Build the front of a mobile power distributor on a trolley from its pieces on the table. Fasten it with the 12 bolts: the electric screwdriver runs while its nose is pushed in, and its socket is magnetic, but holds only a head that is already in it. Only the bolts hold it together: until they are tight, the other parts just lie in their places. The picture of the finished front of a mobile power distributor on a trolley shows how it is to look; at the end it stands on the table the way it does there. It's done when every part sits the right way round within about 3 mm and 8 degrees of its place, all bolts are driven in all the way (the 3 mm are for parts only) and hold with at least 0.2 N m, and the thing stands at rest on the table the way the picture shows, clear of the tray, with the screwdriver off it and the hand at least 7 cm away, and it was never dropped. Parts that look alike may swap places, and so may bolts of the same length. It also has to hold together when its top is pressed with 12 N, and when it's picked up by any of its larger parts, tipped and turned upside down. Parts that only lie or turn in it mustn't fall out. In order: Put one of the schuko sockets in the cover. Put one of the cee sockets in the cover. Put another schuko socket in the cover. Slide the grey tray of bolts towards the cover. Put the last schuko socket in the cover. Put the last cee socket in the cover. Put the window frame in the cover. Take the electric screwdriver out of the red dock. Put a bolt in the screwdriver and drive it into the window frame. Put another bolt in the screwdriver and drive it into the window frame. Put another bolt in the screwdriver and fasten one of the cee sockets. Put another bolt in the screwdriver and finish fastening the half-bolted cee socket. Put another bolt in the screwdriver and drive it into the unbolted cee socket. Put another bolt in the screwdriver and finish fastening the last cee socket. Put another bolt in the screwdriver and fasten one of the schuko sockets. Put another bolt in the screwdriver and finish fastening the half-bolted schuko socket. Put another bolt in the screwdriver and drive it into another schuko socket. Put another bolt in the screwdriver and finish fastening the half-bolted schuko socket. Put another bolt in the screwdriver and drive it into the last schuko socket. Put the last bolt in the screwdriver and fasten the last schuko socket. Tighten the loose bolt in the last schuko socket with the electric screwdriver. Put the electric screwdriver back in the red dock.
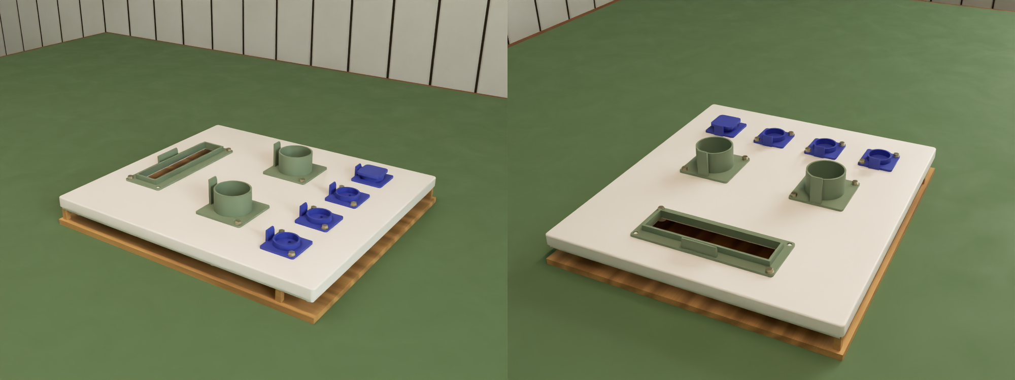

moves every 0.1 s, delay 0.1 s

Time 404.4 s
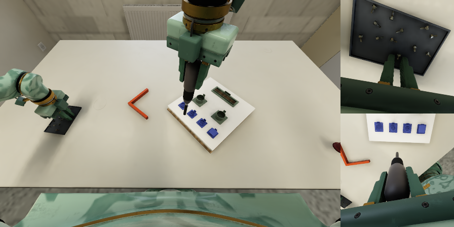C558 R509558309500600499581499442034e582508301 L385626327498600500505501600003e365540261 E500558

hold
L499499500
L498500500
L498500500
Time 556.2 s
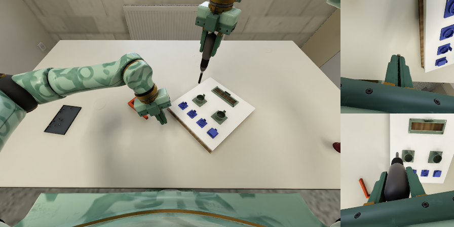C558 R529567356500600499581500442034e579510303 L493602304537590478593464507001e400555298 E500558

R467488468 L492492500509536472500e481507486
R464490466e490495501 L492495500511535471500
R463487464 L492494499513533470500e488507484
R464493463e485498503 L492499498514530469500
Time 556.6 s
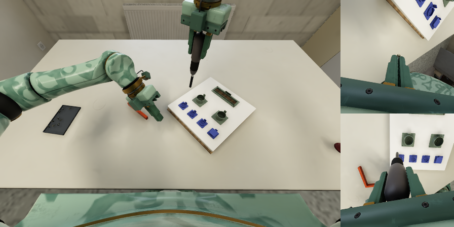C558 R514561342500600500581500442034e575506302 L487597303556575464561434456001e393558292 E500558

R464487465 L492497501517528468500e492511485
R464491464 L492503499518526467500
R464488465 L491502501519524466500
R464491464 L491505500520522465500
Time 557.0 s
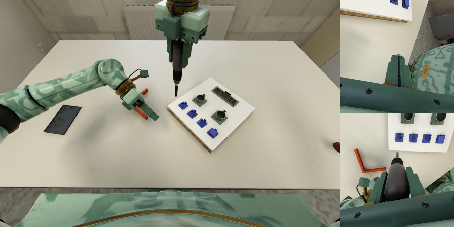C558 R499559327500600500581500442034e567504303 L482600305571554454502434425001e390565287 E500558

R464490466 L491504501521520464500
R467493469 L492503500521516465500
R472496472 L492502500521513467500
R479500479 L493501500518510472500
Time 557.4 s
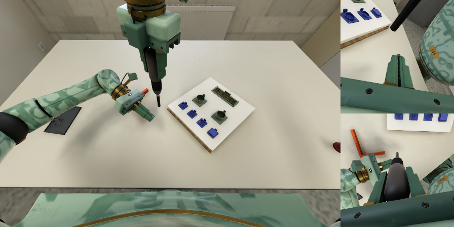C558 R484556313500600500581500442034e555502303 L478604307579529447454471416001e392572283 E500558

R486504486e487506502 L494499500514507478500
R493507493 L497499499508504487500
R498507497
R500504499
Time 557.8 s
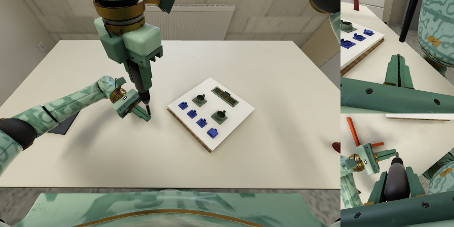C558 R478559309500600499581500442034e552505304 L477605308581516443443499418001e393575282 E500558

hold
hold
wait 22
R500499499
R500500499
